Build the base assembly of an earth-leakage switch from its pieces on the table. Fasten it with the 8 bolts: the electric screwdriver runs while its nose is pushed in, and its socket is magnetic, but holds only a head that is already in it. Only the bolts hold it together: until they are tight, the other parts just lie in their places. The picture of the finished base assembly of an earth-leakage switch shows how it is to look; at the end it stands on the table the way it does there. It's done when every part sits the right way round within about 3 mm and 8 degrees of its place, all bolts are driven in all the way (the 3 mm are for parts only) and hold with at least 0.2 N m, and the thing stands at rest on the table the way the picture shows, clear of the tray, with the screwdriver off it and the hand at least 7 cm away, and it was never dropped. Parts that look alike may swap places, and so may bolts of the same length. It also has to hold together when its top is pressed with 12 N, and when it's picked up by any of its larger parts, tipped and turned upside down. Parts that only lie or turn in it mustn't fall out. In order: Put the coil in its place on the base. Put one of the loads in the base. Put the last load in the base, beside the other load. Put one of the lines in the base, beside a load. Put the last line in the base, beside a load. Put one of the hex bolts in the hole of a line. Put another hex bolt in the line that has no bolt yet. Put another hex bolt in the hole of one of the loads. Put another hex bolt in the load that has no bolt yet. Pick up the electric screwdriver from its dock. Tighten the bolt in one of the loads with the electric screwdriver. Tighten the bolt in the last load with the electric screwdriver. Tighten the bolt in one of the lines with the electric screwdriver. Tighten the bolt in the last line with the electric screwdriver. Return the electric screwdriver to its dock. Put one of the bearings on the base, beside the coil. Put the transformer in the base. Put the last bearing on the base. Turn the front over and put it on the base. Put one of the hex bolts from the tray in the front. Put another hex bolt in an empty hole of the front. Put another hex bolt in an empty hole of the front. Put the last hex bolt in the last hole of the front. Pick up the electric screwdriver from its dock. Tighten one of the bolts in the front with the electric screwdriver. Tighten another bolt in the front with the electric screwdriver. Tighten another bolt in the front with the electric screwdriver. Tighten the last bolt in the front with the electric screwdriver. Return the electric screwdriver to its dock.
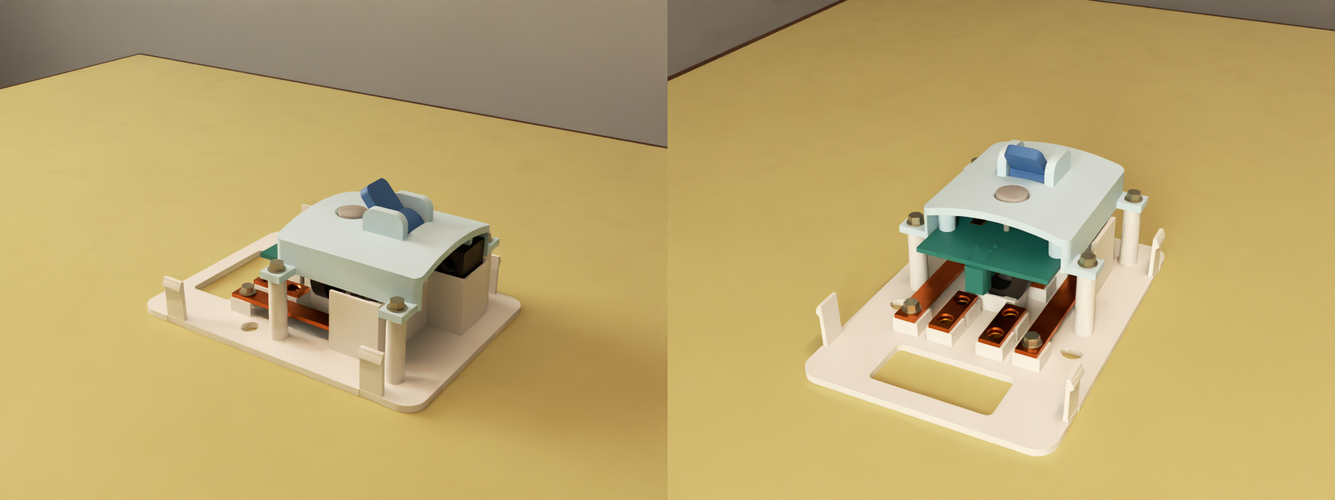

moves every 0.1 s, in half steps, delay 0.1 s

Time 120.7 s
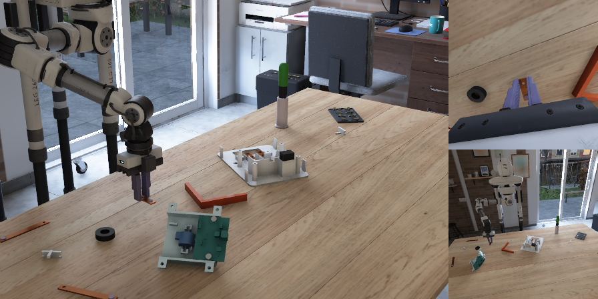C523 R447686622500600499571500570015e368596650

R571490561502510501500
R577492567500512500500e557492484
R580492569500512500500
R581492572500512500500e570496487
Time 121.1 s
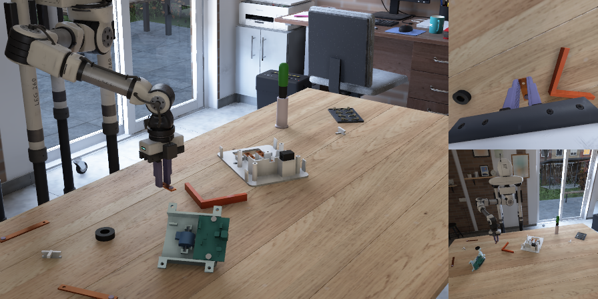C523 R461684633500600500576500565015e377595647

R583492573501512498500
R582490570501510498500e578498492
R582492570500510500500
R579494571500512500500
